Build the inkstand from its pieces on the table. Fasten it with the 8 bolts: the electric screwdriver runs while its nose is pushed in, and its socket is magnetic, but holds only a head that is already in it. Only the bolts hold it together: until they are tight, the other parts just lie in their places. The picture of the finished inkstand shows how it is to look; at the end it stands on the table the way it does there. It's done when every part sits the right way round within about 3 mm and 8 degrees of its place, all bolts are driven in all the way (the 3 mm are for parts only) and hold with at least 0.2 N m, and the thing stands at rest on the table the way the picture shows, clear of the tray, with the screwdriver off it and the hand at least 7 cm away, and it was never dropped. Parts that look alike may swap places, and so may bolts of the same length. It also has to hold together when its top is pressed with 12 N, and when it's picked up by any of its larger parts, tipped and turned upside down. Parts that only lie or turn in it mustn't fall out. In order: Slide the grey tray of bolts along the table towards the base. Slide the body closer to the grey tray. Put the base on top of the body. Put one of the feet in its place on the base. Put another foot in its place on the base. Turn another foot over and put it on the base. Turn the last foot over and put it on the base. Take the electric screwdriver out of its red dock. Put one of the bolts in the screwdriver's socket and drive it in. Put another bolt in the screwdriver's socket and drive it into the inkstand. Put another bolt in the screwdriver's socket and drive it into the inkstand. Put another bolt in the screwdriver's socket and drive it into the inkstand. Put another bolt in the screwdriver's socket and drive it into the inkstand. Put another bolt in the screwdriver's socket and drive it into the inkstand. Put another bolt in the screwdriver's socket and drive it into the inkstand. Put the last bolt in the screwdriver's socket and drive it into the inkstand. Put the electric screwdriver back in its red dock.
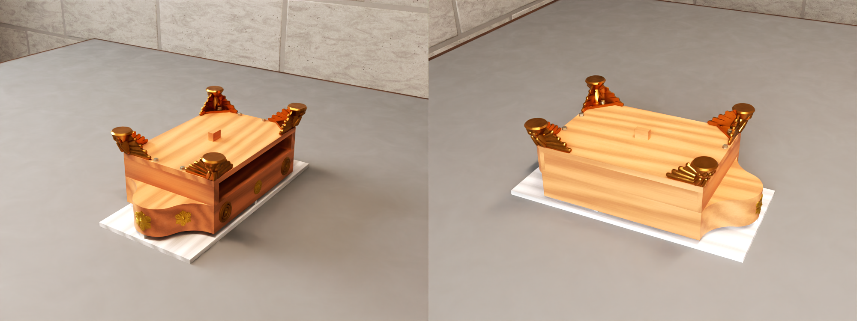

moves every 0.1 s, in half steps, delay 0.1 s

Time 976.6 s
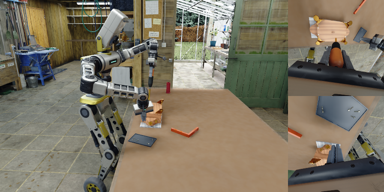C519 R500633533504590543403513482001e428568502 L513583601489594467476465409034e517531692

R495454542533564512500 L503506411453524510500
R497458538531560510500 L504510423461520509500
R501472536523546508500 L499514440472514506500
R505492534517532507500 L495520456482508503500
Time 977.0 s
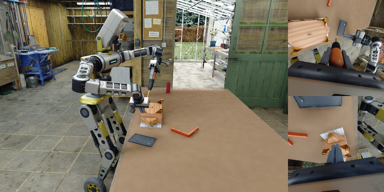C519 R499623543522579557405503532001e417567500 L514586582475577442465436431034e522546686

R506510528510518503500 L494520470
R508520521 L495516482496502500500
R505516512 L495508492
L498504498
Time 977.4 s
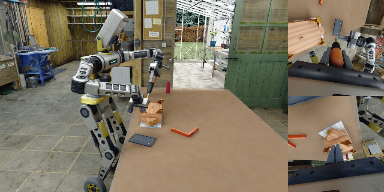C519 R500625548525577559408500540001e417568500 L513589578473575439464434434034e523549684

hold
R500500500
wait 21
R496498506
R495496510
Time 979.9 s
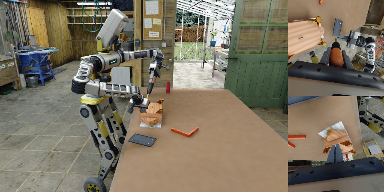C519 R501626548525577559408500540001e418568500 L512589578473575439464434434034e523549683

R499494510
R501490508
hold
hold
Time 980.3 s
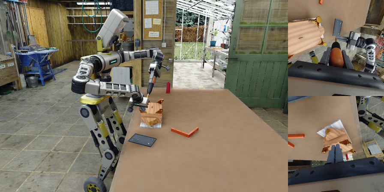C519 R500624550525577559408500540001e418568500 L512589578473575439464434434034e523549683

R500500500
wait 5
R500498502
R500494506
R502492506
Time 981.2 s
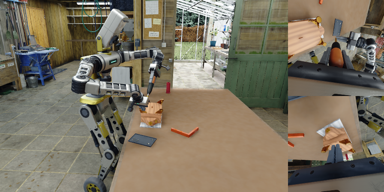C519 R500624550525577559408500540001e418568500 L512589578473575439464434434034e523549683

R502492506
R505492508
R505490508
R505488510
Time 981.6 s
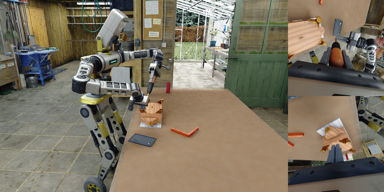C519 R501623551525577558408500540001e418568500 L513589578473575439464434434034e523549684

R505486512
R505488512e506492500
R505488512
hold
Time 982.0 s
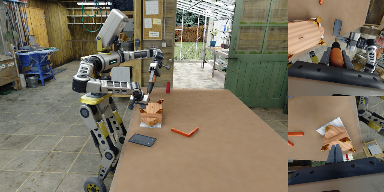C519 R501622552525578558408500540001e419566500 L513588578473575439464434434034e523549684

R503492508
hold
hold
R502496504
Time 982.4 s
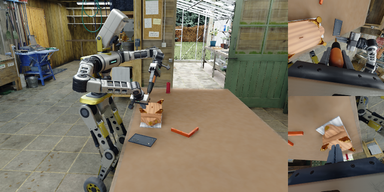C519 R501621552525578558408500540001e419566500 L513589578473575439464434434034e523549684

R500500502
R500502500
R498504498
R500502498
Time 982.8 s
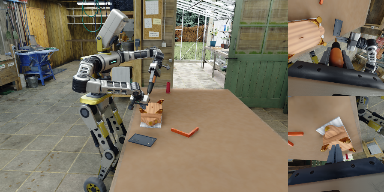C519 R501622552525577558408500540001e419567500 L513589578473575439464434434034e523549684

hold
R500500500
hold
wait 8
R500502502500502500515
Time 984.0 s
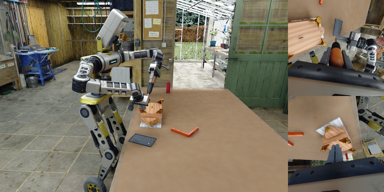C519 R501623551525577559408500540001e419567500 L512589578474575439464434434034e523549683

hold
hold
hold
hold
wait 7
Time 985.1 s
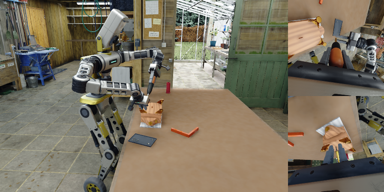C519 R501623552526577558409500541015e418567500 L512589578473575439464434434034e523549683

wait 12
R500498500
R495488490 L502488506502498500500
R492478479500502502500 L505478512504496500500
R495490466497520508500 L499474508516490497500
R505514454495542518500 L490478497532484494500
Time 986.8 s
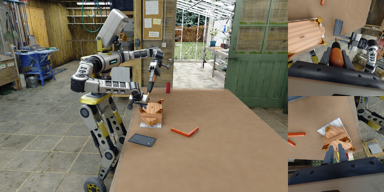C519 R500620549526577558410499543015e417566500 L513587579475577441466436431034e523547684

R508536445494558527500 L485482487537480491500
R511546439492566529500 L487488485534482493500
R511546439492568531500 L493492488524486494500
R511544439492570531500 L495494492516490497500
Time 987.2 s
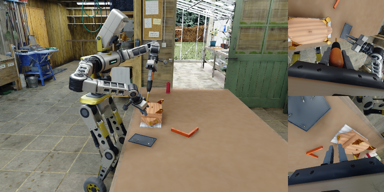C519 R502628537532586541438486577015e415565500 L510584577486591460473458413034e520535672

R509546439490570531500e526496502 L495494492512492497500
R507546439490570531500 L495496492512492497500e485476467
R507546437492572531500 L495498488522490494500
R506546441492572531500 L495500480532484494500
